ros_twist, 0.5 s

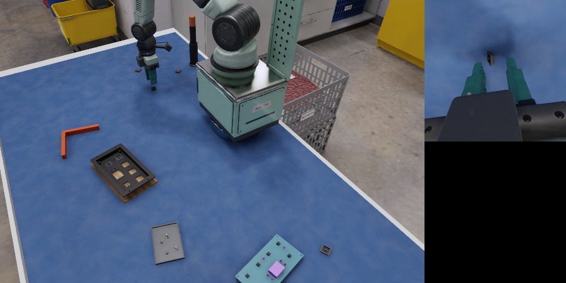R 178 -387 812, 0 0 -100, 0 -100 0, 32. Camera 574 795 1602, -37 -62 -69, -86 51 0

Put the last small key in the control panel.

twist: {linear: {x: -0.003, y: 0.003, z: -0.045}, angular: {x: 0.00, y: 0.00, z: -0.41}}
gripper: {position: 0.032}
